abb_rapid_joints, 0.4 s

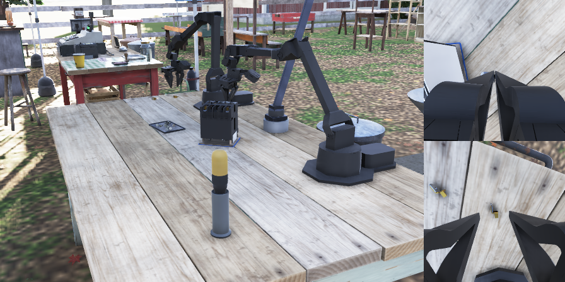R joints -69 -2 124 0 56 1, 173 -758 67, 1 -3 -100, -94 -35 0, 42. L joints 78 35 57 -1 79 30, 177 -69 123, 5 -14 -99, -75 -66 6, 1. Camera 897 1484 525, -36 -88 -31, -92 39 -2
T_ROB_R: MoveAbsJ [-68.5,-2.2,124.3,0.0,56.0,1.0], vmax, fine, tool0;
T_ROB_R: g_MoveTo 42.3;
T_ROB_L: MoveAbsJ [78.2,35.5,57.0,-1.1,79.2,30.2], vmax, fine, tool0;
T_ROB_L: g_MoveTo 1.0;

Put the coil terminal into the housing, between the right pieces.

T_ROB_L: MoveAbsJ [72.9,26.1,61.7,-0.7,81.7,27.4], vmax, fine, tool0;
T_ROB_L: g_MoveTo 0.0;
